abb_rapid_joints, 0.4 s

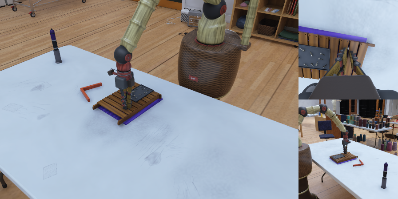R joints 13 34 37 72 1 36 -111, 651 -145 56, 1 0 -100, 99 13 1, 10. Torso joints 255. Base. Camera 1427 565 828, -66 -48 -58, -59 81 0
MoveAbsJ [13.4,34.4,37.0,71.9,0.5,36.5,-111.1], vmax, fine, tool0;
g_MoveTo 10.4;
Set_torso [254.9];
Set_base [0.0,0.0,0.0];

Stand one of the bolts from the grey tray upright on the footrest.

MoveAbsJ [13.3,34.5,37.0,71.8,0.4,36.4,-111.0], vmax, fine, tool0;
g_MoveTo 8.6;
Set_base [0.0,0.2,0.0];
